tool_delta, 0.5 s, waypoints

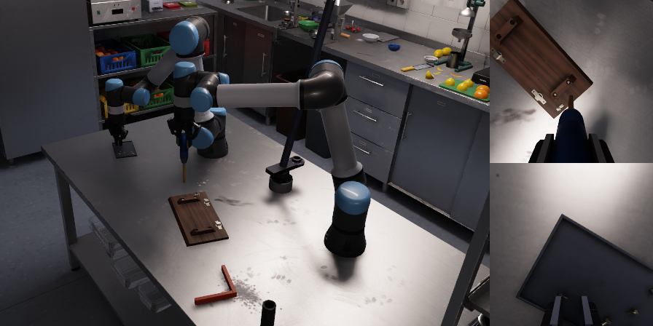R -535 1092 2059, 0 100 -1, 77 0 -64, 15. L -182 859 1646, -1 100 -1, -92 -1 39, 32. Camera 1892, 3 50 87, 100 -5 0

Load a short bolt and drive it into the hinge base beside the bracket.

R498501500500500457500 L500500499500500500490
